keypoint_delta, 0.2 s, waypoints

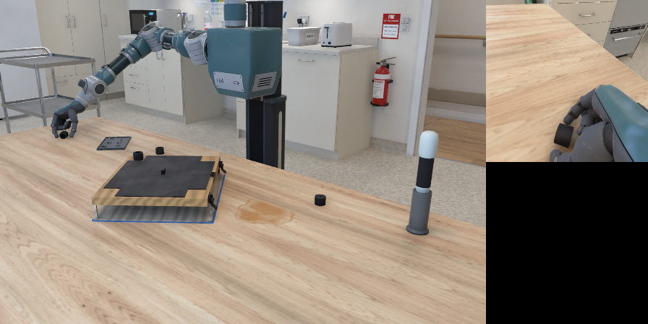R -677 456 1669, 2 86 -51, -100 0 -4, 23, tips 15 20 124, 15 73 125, 6 44 74, -10 40 66, -21 39 59. Base. Camera 472, 0 32 95, 100 1 0

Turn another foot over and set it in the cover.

R501493487504513524495513523t500500500i500500500m500500499r500500499l500500500 B500500500
